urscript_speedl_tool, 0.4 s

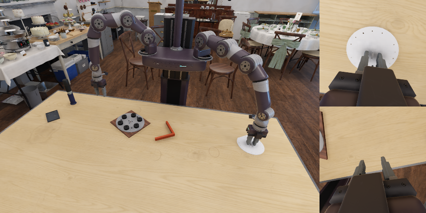R -428 669 1051, 0 100 1, -97 0 25, 48. L 567 763 676, 1 100 0, -99 1 17, 26. Base. Camera 782, 1 59 80, 100 -2 0

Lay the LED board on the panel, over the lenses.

speedl(in_tool([0.000, 0.000, 0.000, 0.00, 0.00, 0.00]), a=5) # right
rq_move(125) # right
speedl(in_tool([0.000, 0.002, 0.001, 0.00, 0.00, 0.00]), a=5) # left
rq_move(255) # left
set_base([0.000, 0.000, 0.000])
